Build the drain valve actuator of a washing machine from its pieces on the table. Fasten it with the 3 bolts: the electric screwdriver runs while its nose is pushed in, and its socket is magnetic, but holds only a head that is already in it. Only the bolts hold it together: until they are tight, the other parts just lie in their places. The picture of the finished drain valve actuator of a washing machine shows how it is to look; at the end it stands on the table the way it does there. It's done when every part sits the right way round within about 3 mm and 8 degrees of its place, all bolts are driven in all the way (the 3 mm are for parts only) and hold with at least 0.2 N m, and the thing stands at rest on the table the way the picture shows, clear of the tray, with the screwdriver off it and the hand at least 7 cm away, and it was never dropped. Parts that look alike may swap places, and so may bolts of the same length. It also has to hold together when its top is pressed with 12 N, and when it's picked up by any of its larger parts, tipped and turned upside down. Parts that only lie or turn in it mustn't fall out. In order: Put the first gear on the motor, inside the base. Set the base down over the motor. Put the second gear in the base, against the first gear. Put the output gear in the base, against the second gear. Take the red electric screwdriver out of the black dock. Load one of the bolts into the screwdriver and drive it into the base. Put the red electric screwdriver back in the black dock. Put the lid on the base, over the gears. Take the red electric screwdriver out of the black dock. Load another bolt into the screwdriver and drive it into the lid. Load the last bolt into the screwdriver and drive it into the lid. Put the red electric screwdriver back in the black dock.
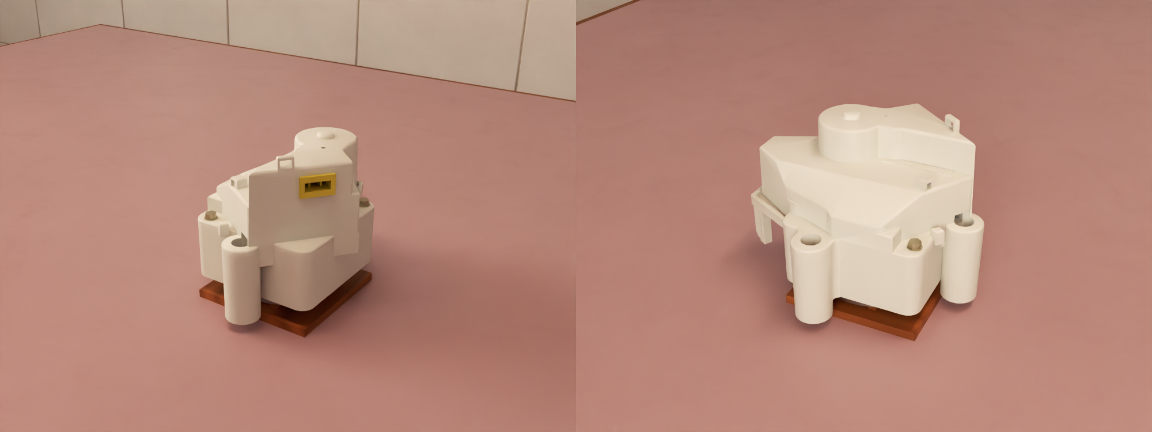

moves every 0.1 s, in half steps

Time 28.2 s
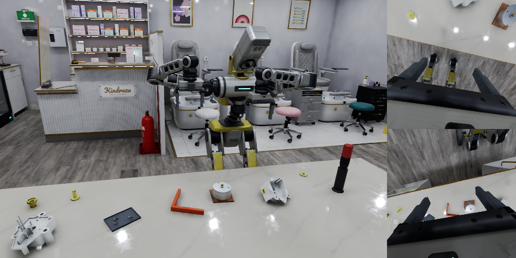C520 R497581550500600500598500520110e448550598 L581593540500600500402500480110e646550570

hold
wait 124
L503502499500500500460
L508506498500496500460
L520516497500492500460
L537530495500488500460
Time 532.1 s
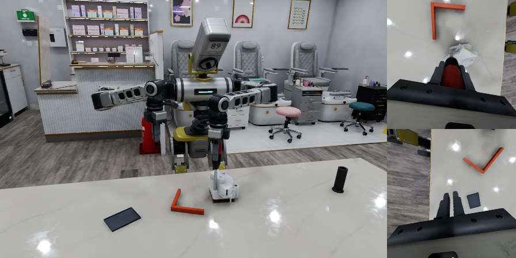C520 R463602494500600500557500418009e400567523 L524611470500600499532501595033e580555516

L501514498
hold
L500514500
L500514500
hold
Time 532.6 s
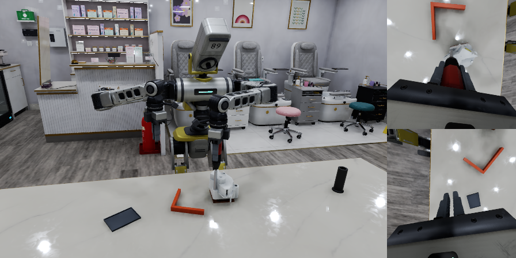C520 R463602494500600500557500418009e400567523 L524611470500600499532501595033e580555516

hold
L500514500
L500514500
hold
hold
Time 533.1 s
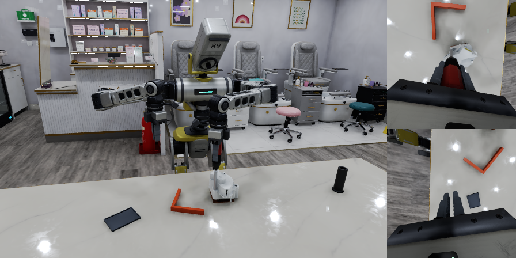C520 R463602494500600500557500418009e400567523 L524611470500600499531500595033e580555516

hold
L500514500
hold
hold
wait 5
Le505516498
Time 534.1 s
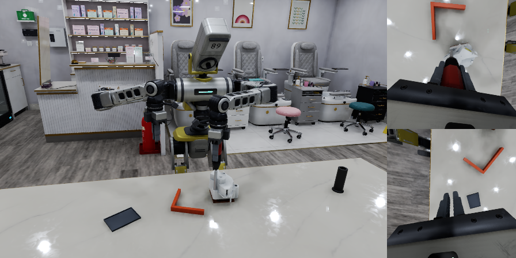C520 R463602494500600500557500418009e400567523 L524611470500600499532500595033e580555516

Re500500500
L502512501
L500506500
L500500500
L502492501
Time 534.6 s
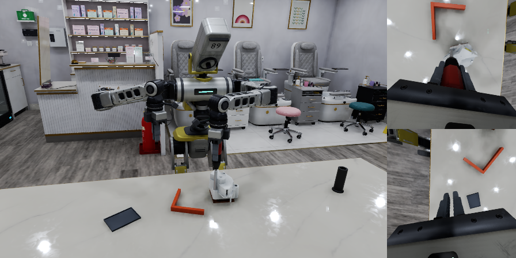C520 R463602493500600500557500418009e400567523 L524610470500600499532501595033e580557516

L500486500
L500482500
L500470500
L500458500
L500450500
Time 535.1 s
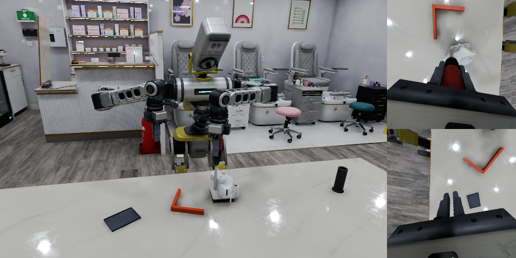C520 R463602493500600500557500418009e400567523 L524605470500600499532501595033e580554516

L497438501
L497436501
L499450502
L500468500
hold
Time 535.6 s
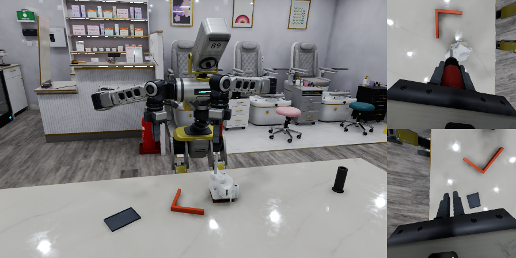C520 R463602493500600500557500418009e400567523 L524591470500600499532501595033e578547517

hold
hold
hold
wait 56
L500490500
L500480500
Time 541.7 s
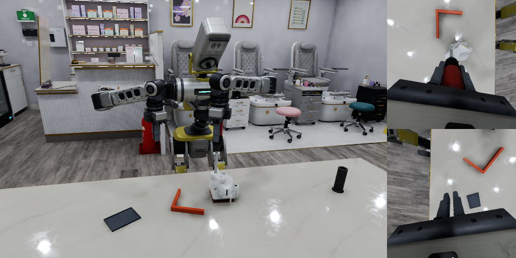C520 R463602493500600500557500418009e400567523 L524590470500600499532501595033e578547517

L506464501500498500500
L517452502500496500500
L537454506500490500500
L560472511500484500500
L581488514500480500500
